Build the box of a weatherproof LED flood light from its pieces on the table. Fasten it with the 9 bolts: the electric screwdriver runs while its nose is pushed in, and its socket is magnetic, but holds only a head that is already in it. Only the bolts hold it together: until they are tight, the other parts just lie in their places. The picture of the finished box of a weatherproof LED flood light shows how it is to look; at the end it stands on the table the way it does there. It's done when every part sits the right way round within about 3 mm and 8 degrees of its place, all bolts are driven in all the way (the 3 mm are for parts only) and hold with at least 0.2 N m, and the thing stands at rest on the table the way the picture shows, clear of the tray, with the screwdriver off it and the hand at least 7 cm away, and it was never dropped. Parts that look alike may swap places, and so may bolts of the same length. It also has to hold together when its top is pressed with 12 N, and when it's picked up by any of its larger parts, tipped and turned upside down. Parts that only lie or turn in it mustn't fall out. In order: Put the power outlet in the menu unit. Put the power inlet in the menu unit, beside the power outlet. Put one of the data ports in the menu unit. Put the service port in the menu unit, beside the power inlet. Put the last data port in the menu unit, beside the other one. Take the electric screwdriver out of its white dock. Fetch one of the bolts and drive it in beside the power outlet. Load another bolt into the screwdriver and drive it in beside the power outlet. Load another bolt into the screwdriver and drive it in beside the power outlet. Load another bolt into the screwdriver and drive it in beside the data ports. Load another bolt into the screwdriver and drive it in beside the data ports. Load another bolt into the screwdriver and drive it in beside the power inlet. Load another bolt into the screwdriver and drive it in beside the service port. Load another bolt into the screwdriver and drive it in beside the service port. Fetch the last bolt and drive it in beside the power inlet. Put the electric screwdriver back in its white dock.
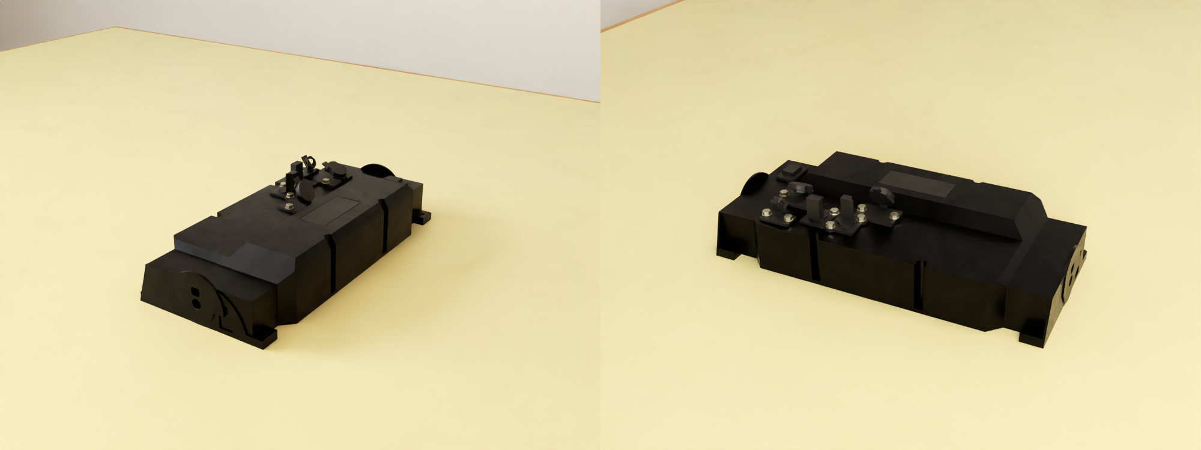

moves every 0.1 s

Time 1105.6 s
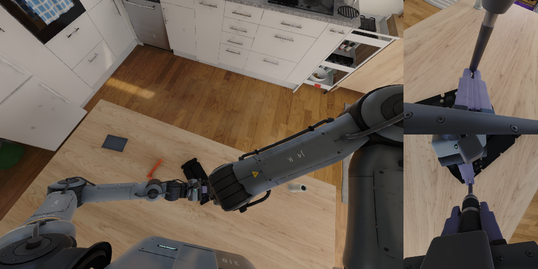C568 R519654252500600500500500600030e579553279 L517691252586551502503499400002e386630247 E510568

hold
hold
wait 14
L500499500
L500501500
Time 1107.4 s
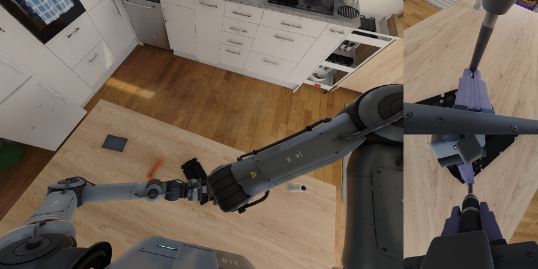C568 R519654252501600500501500600030e578553279 L517691252586551502503499400002e386631247 E510568

L500505500
L500511499
L500517499
R500498500500500501500 L500516500
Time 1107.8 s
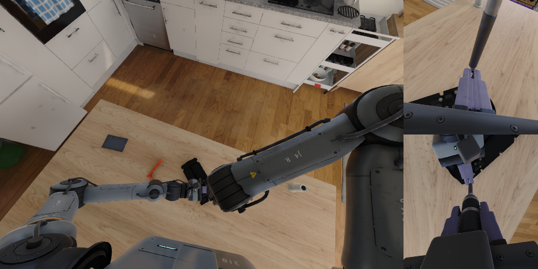C568 R519655252500600501501499600030e579554279 L517695252586551502503498400002e387632247 E510568

L500512501
L499507501
hold
hold
hold
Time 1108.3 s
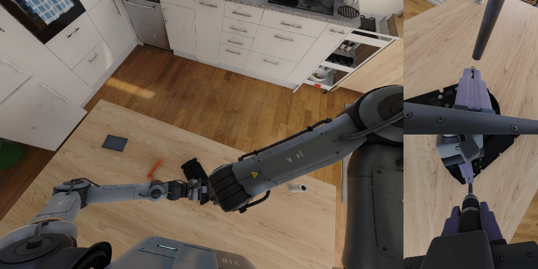C568 R519655252500600501501499600030e579554279 L517698252586551502503498400002e388633246 E510568

L500500500
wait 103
L500499500
L500492500
L499481501500500499500
L498479501
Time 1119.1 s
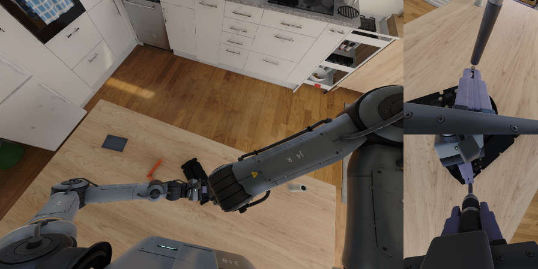C568 R519655252500600501501499600030e579554279 L517694252586550502503498400002e387632247 E510568

L498487501
hold
hold
hold
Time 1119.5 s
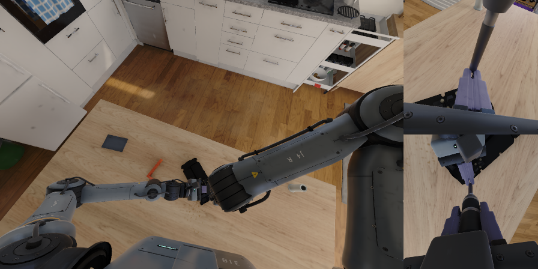C568 R519655252500600501501499600030e579553279 L517691252586550502503498400002e386630247 E510568

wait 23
L500500500500500500514
L500500500500500500510
hold
hold
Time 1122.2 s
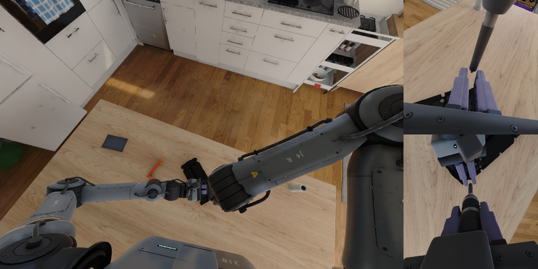C568 R519655252500600501501499600030e579554279 L517691252586550502503499400015e386630247 E510568

hold
L498500500
L494500500
L486499500
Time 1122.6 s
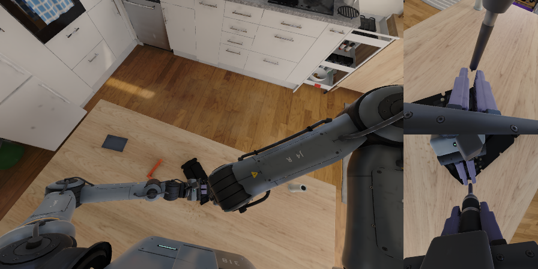C568 R519655252500600501501499600030e579554279 L516691252586550502503498400012e385630247 E510568

L477499502500500501500
R500502500 L468500507499500503500
R501505501 L462502513498499505500
R501508501 L457504518497499507500
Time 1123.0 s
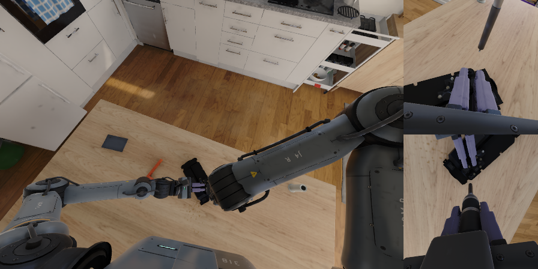C568 R519656252500600501501499600030e579555279 L502691255584554502504497400012e376621247 E510568

R501512500501500501500e499508501 L455505521496499509500
R501517499 L454506523496498510500
R501519498500500501500 L454506522496498510500
R501518498500500501500 L454505523496498509500
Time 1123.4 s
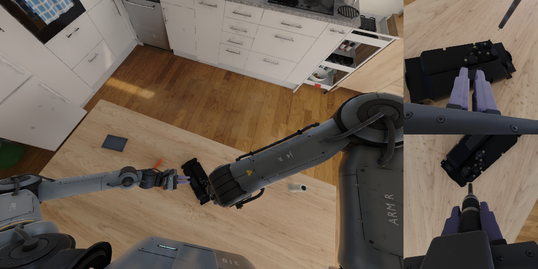C568 R520663251498600502501498600030e579560280 L482693264576566500507492401012e368608248 E510568

R502515499 L454504524496498510500
R501511499 L455504524496498510500
R501507500 L456505525496498510500
L456505524496498510500
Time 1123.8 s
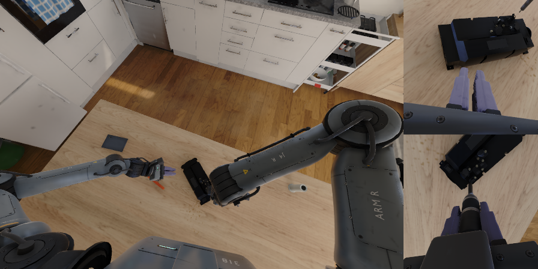C568 R520668251498600502501498600030e579565280 L464695274567575499512488401012e363598248 E510568

L455505523497497510500
R500499500 L453505522497497510500
L452506521497498510500
L453506522497498510500
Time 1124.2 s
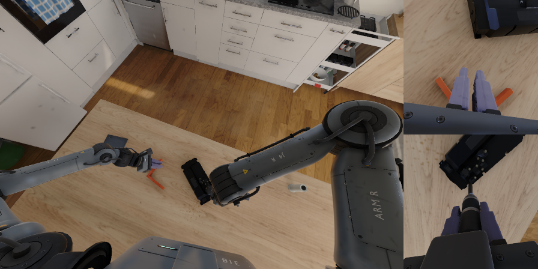C568 R520669251498600502501498600030e579565280 L441697285553585497518485403012e361592248 E510568

L453506523497497510500
L453505522498497510500
L454505521498497510500
L454505522497497510500
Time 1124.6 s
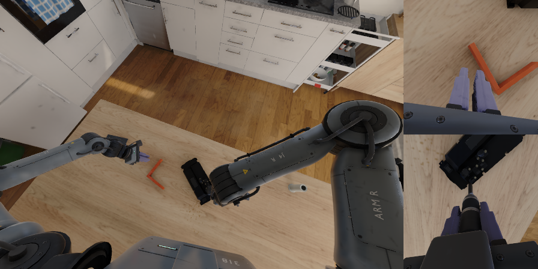C568 R520669251498600502501498600030e579565280 L421699294540591496525485404012e360589249 E510568

L454505523497497511500
L453505524498497511500
L453506523498497510500e505502512
L453506522498497510500
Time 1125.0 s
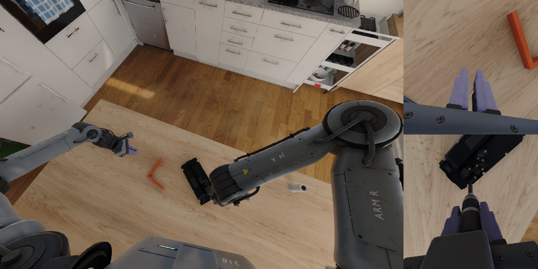C568 R520669251498600502501498600030e579565280 L400702304526596494532485406012e362590253 E510568

L452504522499497511500
R500499500500500501500 L453503521499497511500
L454503522499497511500
L454504523499497511500
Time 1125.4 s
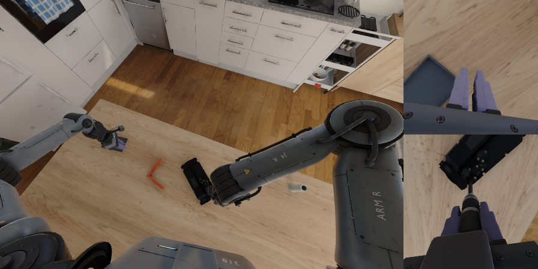C568 R515665248497600502501498600030e575562277 L374699311511599493538489408012e360589256 E510568

L453505524499497510500
L453505524499496510500
L454504523500496511500
L459504520500497510500
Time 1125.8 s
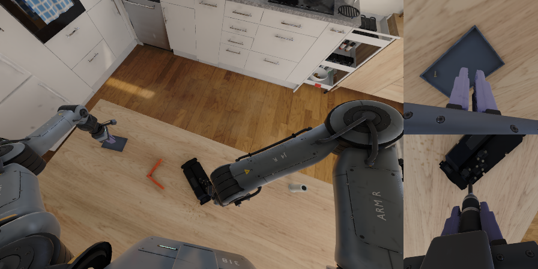C568 R515665248497600502501498600030e575562277 L354701321497600491545494411012e369594266 E510568

L465506516499498508500
L473509511499498507500e541514531
L482508508500499505500
L487505510502500504500
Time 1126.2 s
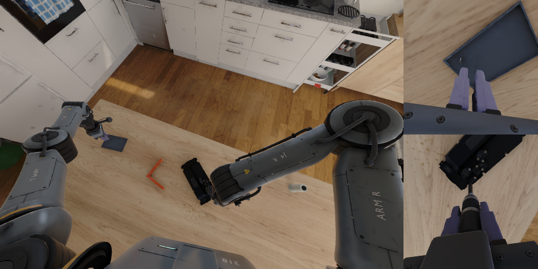C568 R515665248497600502501498600030e575562277 L342704326488599490548497412012e386600279 E510568

L490505509502500503500
L492506505500500502500
L496507503
L499506501
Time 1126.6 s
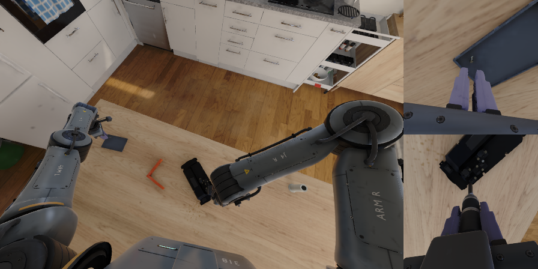C568 R515665248497600502501498600030e575562277 L338706329485598491548499412012e391604280 E510568

hold
hold
hold
L500501500
